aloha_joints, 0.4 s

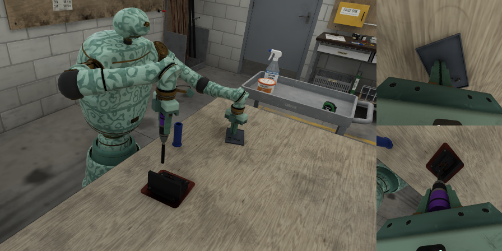R joints 128 47 -98 95 149 -121 28, 532 -261 263, 0 0 -100, 88 -48 -1, 35. L joints 64 30 -40 77 97 -131 -26, 599 279 15, 0 1 -100, 99 -17 0, 3. Torso joints 217. Base. Camera 1030 -970 784, -43 75 -50, 84 53 9
[1.111, 0.527, -0.697, 1.345, 1.694, -2.288, -0.454, 0.03, 2.226, 0.829, -1.714, 1.657, 2.596, -2.120, 0.482, 0.32, 0.217, 0.000, 0.000, 0.000]

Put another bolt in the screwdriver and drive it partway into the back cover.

[1.124, 0.535, -0.702, 1.359, 1.733, -2.308, -0.414, 0.00, 2.228, 0.826, -1.705, 1.664, 2.598, -2.122, 0.466, 0.23, 0.217, 0.000, 0.000, 0.000]
